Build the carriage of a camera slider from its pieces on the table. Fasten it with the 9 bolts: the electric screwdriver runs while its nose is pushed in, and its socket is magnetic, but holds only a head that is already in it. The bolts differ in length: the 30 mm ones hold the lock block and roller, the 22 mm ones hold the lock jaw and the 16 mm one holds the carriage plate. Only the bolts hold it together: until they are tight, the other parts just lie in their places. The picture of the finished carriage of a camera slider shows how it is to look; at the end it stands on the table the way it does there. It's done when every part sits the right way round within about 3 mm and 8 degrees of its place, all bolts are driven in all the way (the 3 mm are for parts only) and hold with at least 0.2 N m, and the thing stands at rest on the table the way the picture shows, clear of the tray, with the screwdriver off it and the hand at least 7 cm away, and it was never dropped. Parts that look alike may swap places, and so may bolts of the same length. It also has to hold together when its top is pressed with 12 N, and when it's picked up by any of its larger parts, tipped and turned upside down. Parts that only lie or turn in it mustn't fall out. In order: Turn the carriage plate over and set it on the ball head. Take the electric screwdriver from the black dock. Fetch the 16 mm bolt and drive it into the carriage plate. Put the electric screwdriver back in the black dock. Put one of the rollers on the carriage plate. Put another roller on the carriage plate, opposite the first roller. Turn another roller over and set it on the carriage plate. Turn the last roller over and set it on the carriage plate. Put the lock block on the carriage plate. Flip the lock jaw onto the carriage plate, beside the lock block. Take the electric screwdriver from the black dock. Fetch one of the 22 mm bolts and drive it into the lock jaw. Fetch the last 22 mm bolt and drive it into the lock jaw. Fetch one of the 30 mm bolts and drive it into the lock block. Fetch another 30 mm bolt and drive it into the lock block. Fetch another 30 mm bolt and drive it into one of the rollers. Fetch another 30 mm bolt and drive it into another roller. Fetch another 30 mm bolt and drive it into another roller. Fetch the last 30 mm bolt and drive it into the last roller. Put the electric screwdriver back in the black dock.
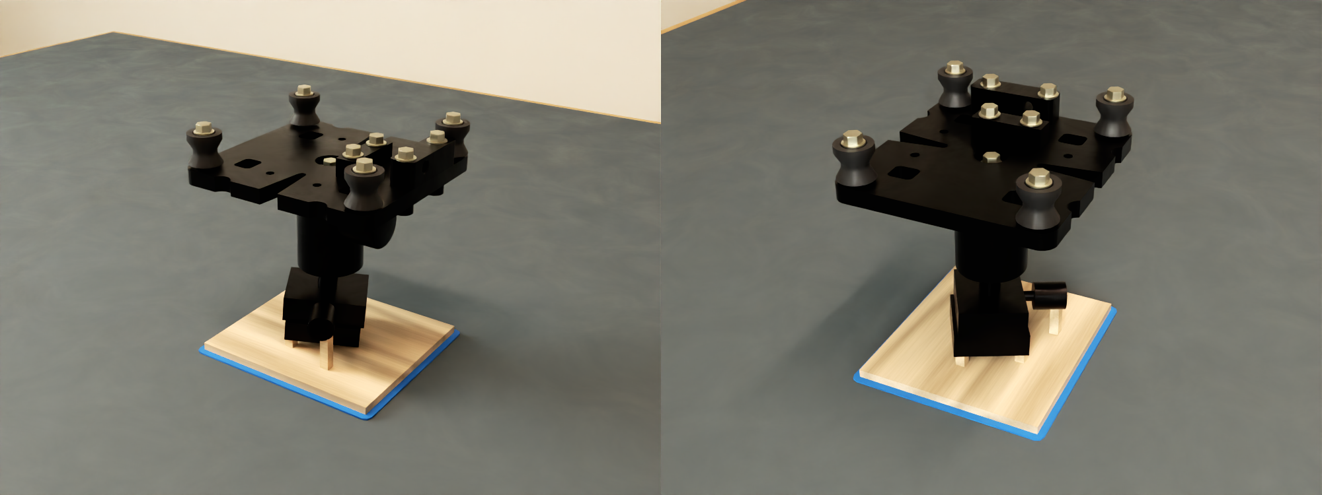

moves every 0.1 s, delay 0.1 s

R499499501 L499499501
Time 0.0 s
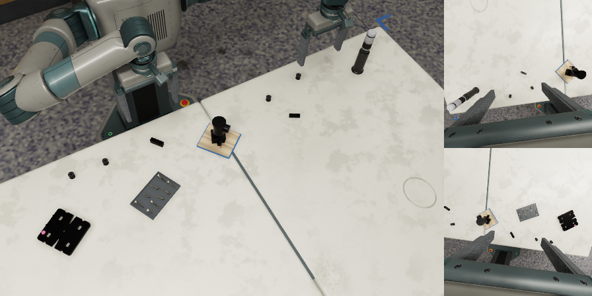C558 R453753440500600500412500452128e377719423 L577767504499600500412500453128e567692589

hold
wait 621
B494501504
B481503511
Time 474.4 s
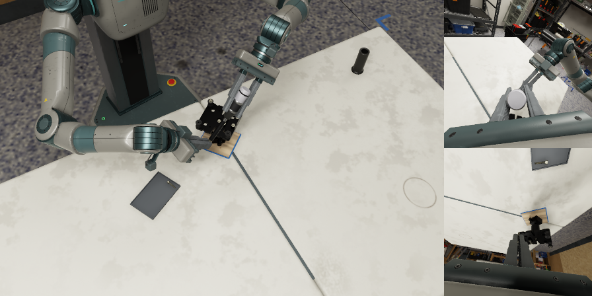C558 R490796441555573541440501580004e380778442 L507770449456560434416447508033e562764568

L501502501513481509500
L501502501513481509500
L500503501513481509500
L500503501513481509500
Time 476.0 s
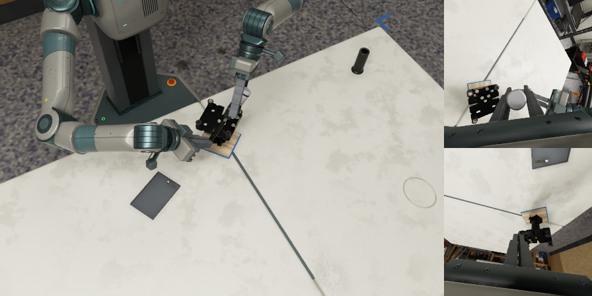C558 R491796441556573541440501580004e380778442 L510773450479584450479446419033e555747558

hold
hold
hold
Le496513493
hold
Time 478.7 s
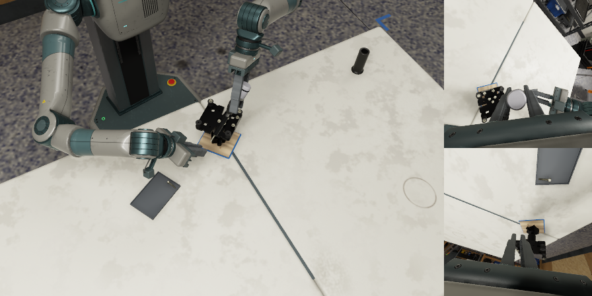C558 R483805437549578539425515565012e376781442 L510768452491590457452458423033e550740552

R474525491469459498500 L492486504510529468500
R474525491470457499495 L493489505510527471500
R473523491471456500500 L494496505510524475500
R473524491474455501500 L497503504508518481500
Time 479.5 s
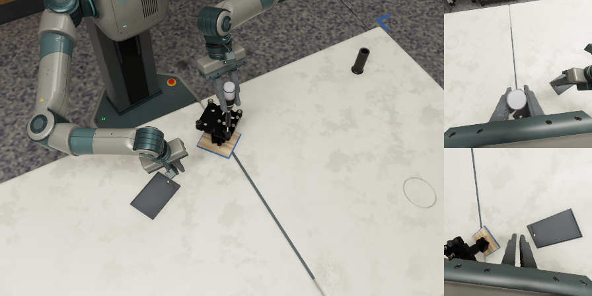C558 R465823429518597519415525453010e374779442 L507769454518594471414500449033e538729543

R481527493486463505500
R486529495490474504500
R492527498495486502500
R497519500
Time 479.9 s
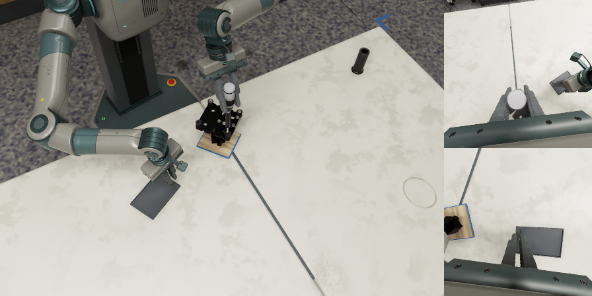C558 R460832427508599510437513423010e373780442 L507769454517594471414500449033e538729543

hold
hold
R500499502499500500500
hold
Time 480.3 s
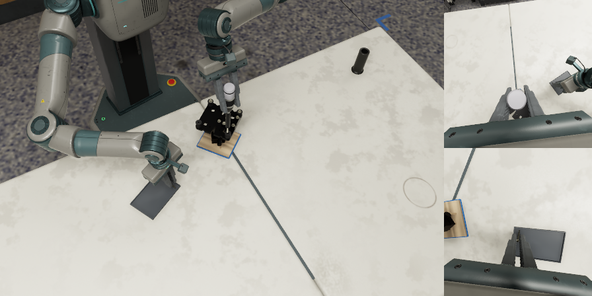C558 R460835427508599510438513422010e373781442 L507769454517594471414500449033e538729543

hold
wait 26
L501498502
hold
L502500503
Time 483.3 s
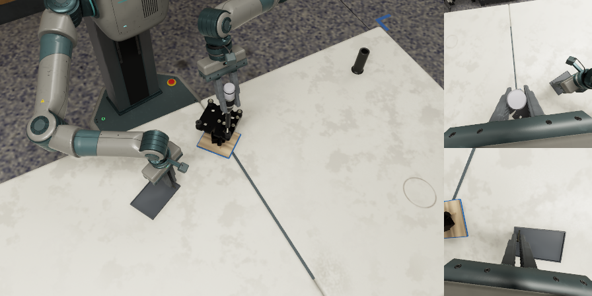C558 R460835427508599510438513422010e373781442 L507769454517594471414500449033e538729543

L501502503
L501504502
L500505502
L500506502
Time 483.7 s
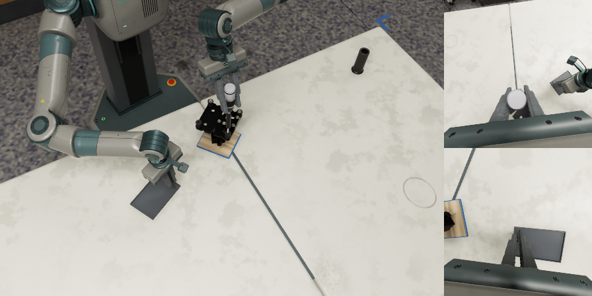C558 R460835427508599509438512422010e373781442 L507771454517594471414500449033e539730543

L500506502
L501506501
L501505501
L501505501
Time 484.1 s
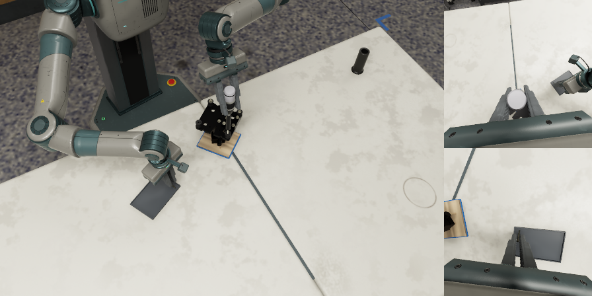C558 R460835427508599509438512422010e373781442 L508773454517594471414500449033e539732543

L500505502
L500506502
L500506502
L500506502
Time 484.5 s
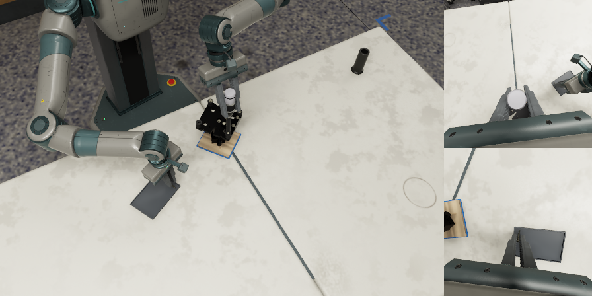C558 R460835427508599509438513422010e373781442 L508776454517594471414500449033e540733543

L500505502
L500504502
hold
hold
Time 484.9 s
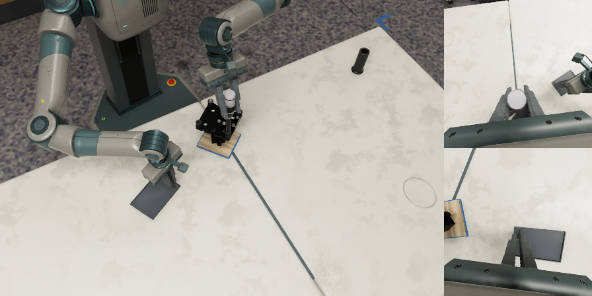C558 R459835427508599509438512422010e373781442 L508777454517594471414500449033e540734544

hold
hold
hold
R501499501 L500502501e499499499
R501503501 L500503501
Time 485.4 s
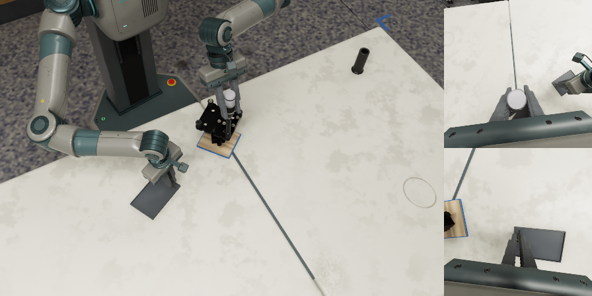C558 R460835427508599509438513422010e373781442 L508777454517594471414500449033e540734544

R502508501500501501500 L500504501
R502512501
R502512501
R502511501
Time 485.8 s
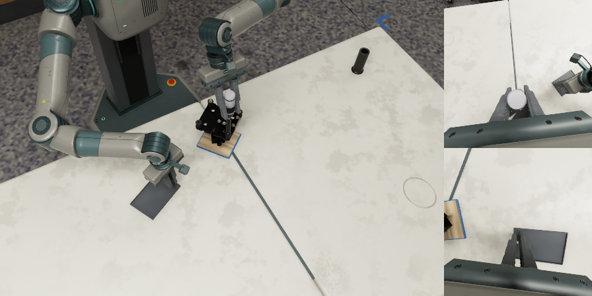C558 R460838427507599510437512423010e374783442 L508777454517594471414500449033e540733544

R501509501 L500504502
R501506501
hold
hold
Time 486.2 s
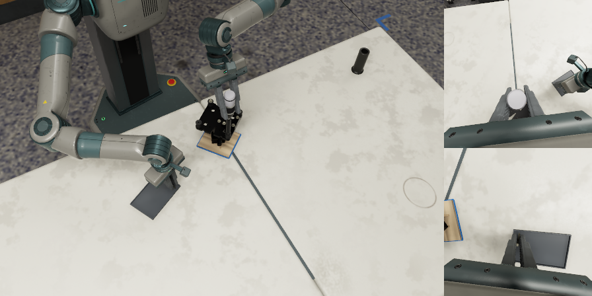C558 R460841427507599510437512423010e374784443 L508778454518594471414500449033e541733544

R500501501500500500490 L500504501
hold
L500504501
L500504501
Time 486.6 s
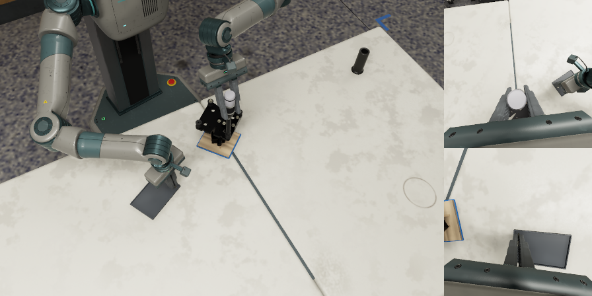C558 R461841427508599510438513423004e374784443 L508778454517594471414500449033e541734544

L500505501
hold
hold
hold
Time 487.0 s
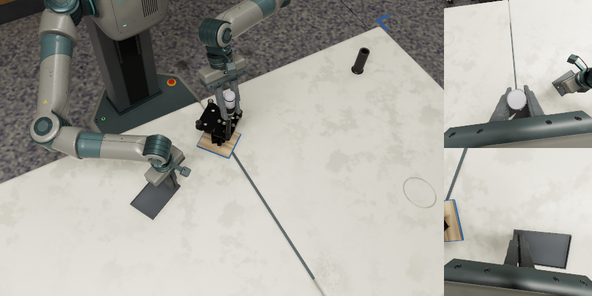C558 R461841427508599510438513423004e374784443 L508778454517594471414500449033e541734544

L500504501
hold
L500504501
L500504501
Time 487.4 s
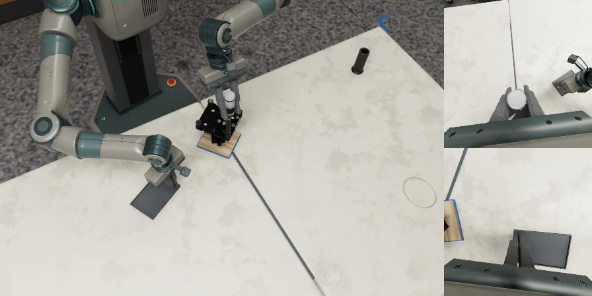C558 R461841427508599510438513423004e374784443 L508778454517594471414500449033e541734544

R499496500
R499488499499501500500 L500504501
R500475500500503500500
R503464502502507499500 L500504502
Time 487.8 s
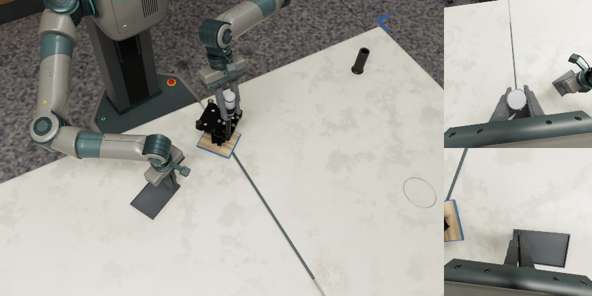C558 R460838426508599509437512424004e374782442 L508779454517594471414500449033e541734544

R509461506508519498500
R516464509513532497500
R522470511518542496500
R524472511520547496500
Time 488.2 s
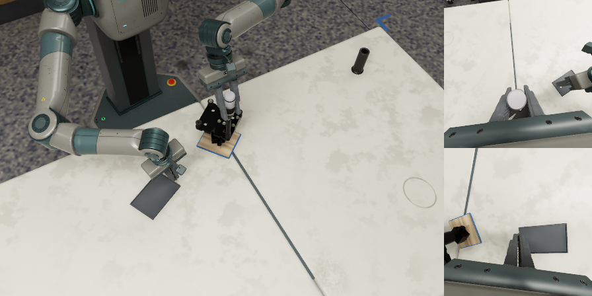C558 R465825429515597518417522449004e376779442 L508779454517594471414500449033e541734544

R525473510521548496500 L500504501
R525473511522548497500
R525473511525546499500
R525473511527545500500
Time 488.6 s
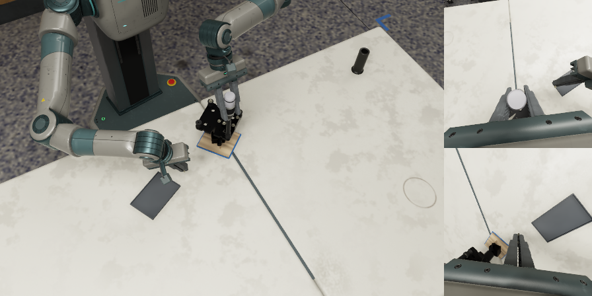C558 R474815433534589531406530516004e376780442 L508779454518594471414500448032e541734544

R526473510529544501500
R526473510530543502500
R526472510530540503500 L500504502
R525471511528536502500
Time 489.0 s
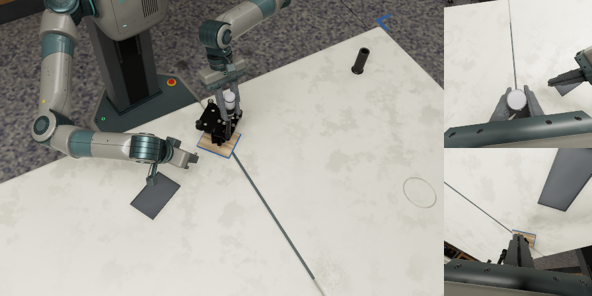C558 R483806436549578540427512567004e377781442 L508779454517594471414500449033e541734544

R521474511521526501500
R516478510511515500500
R510485507504506500500
hold
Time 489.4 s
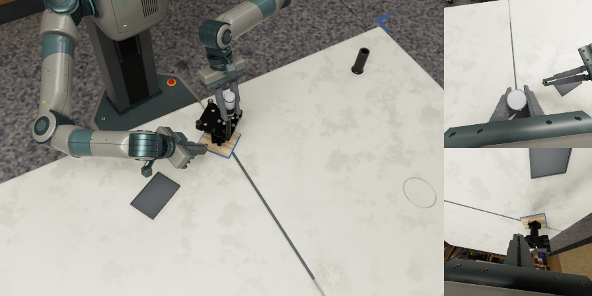C558 R488799439556572541440501580004e377781442 L508779454517594471414500449033e541734544

hold
hold
L500503501
hold
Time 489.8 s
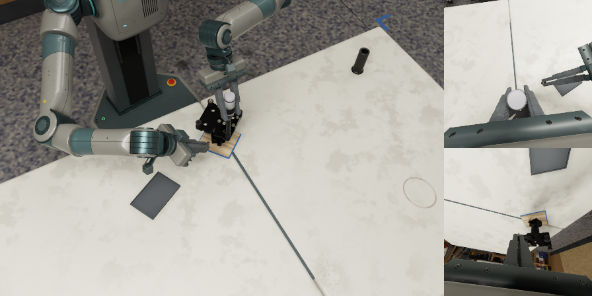C558 R488799439556572541440501580004e378781442 L508779454517594471414500449033e541734544

hold
L500501501
L500495501
L500488501
L500480501
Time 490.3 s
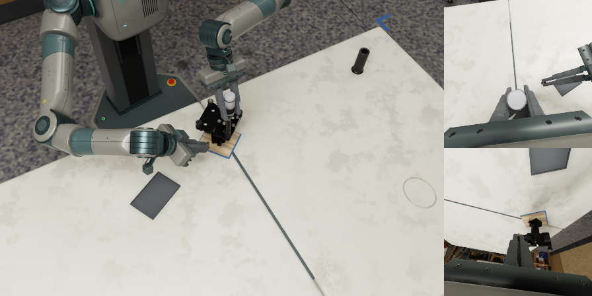C558 R488799439556572541440501580004e378781442 L508778454517594471414500449033e540734544

L500472501499501500500
L499468501496503502500
L499475499492509506500
L500486497488515511500
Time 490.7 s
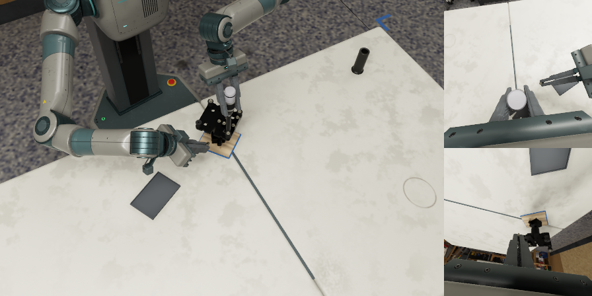C558 R488799439556572541440501580004e378781442 L507769453514594468412496452033e541730545

L500497496484521515500
L500502495482523516500
L499503495480524516500
L499503496478523516500
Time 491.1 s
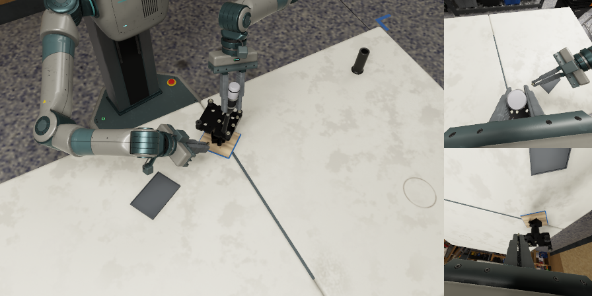C558 R489799439556572541440501580004e378781442 L507769451487585450406474479033e553742555

L499503497477522515500
L500502498477521515500
L500501498480518513500
L501500499484513510500
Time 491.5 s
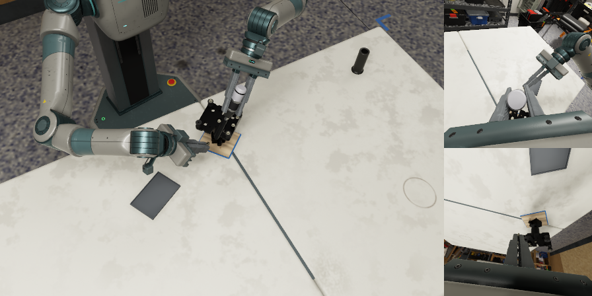C558 R488799439556572541440501580004e378781442 L507770450462568437410458508033e561761566

L500499499490508506500
hold
L499498501
hold
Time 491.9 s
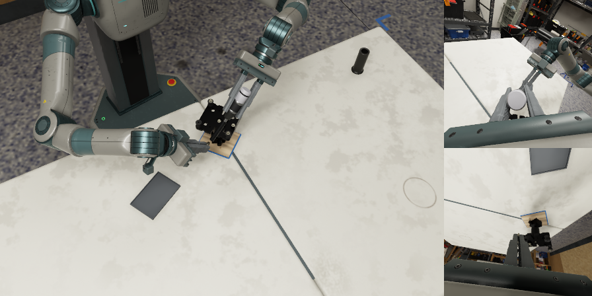C558 R488799439556572541440501580004e378781442 L507771449452558434414453522033e562768568

hold
hold
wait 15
R501498502
R503496503
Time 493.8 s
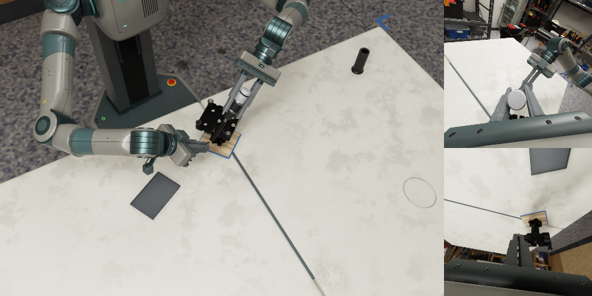C558 R489799439556572541440501580004e378781442 L507771449452558434414453522033e562768568

R505495504
R504495504
R503495504 L500499502501498501500
R503493504 L500499501505492504500
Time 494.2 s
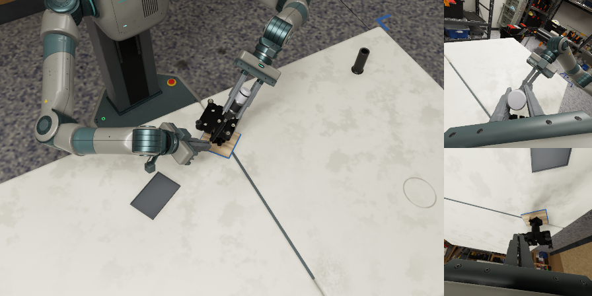C558 R490798440556572541440501580004e379780442 L507771449452558434414453521033e562768568

R503493504 L501499501509486507500
L502499501512482509500
L502501501513481509500
R501497502 L501502501513481509500
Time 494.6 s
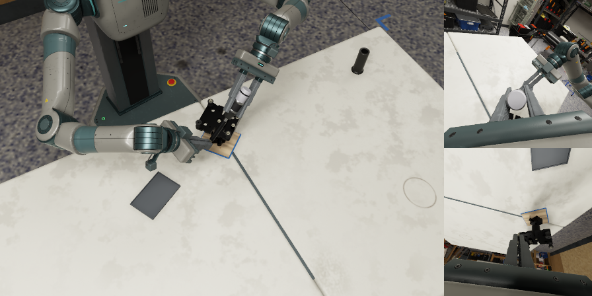C558 R491797440555573540440501580004e380779442 L508771449458562433417444500033e562764568

L501502501513481509500
L502501502513481509500
L502501502513481509500
L501501502513481509500
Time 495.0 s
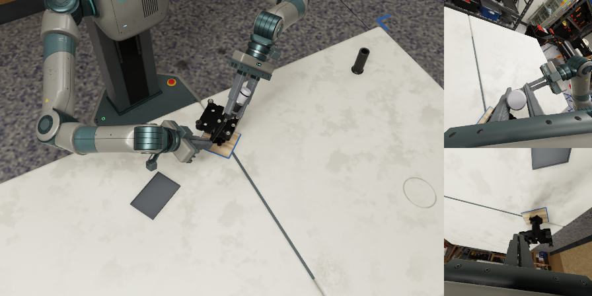C558 R491797441556572541440501580004e380779442 L509772449467568435429437469033e561760566

L501501502513481509500
L501501502513481509500
L501501503513481509500
L501501503513482508500
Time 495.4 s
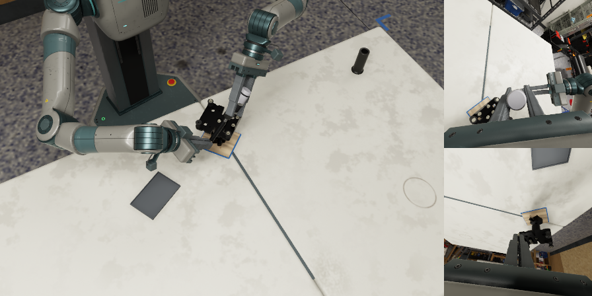C558 R491797440556573540440501580004e380779442 L509772449473574438444436448033e559755563

L501501503513482508500
L501501503513482509500
L501501503513481509500
L501500504513481508500
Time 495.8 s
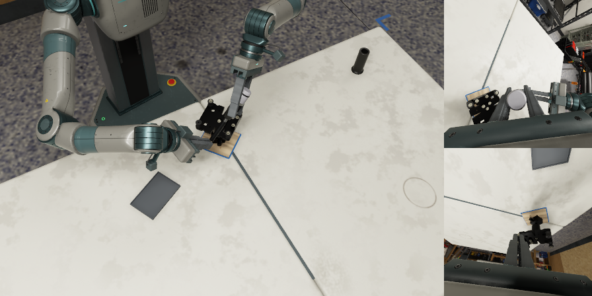C558 R491797441556573540440501580004e380779442 L510773450477580445464440428033e557751560

L500500503511484507500
L500500503507490504500
hold
hold
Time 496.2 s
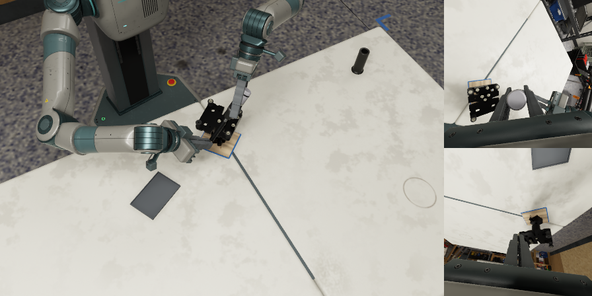C558 R491797441556573541440501580004e380779442 L510773450479584449479446419033e555749557

hold
hold
Le496510493
hold
hold
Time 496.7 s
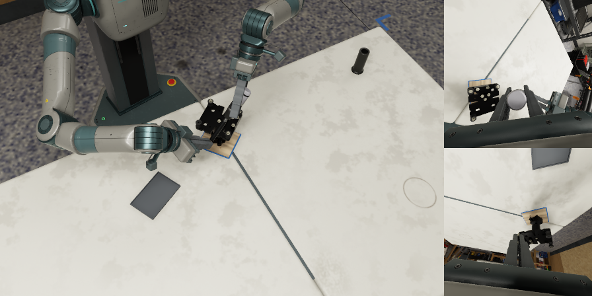C558 R491797441556573540440501580004e380779442 L510773450479584449479446419033e555751556

hold
hold
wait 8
R500498502500500500514
R500498502500500500508
